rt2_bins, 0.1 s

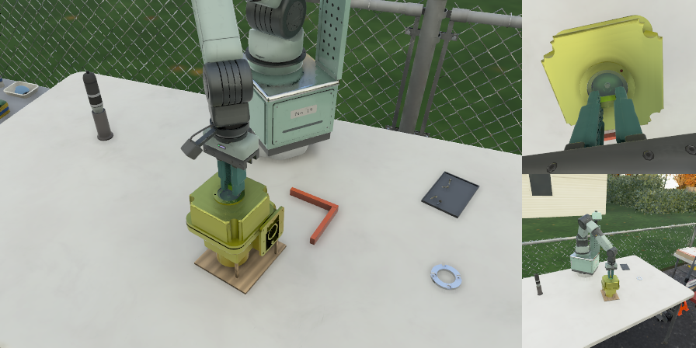R 285 359 214, 1 0 -100, 50 -86 0, 18. Camera 514 995 810, -32 -69 -65, -91 42 0

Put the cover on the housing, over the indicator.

0 128 128 127 128 128 128 255
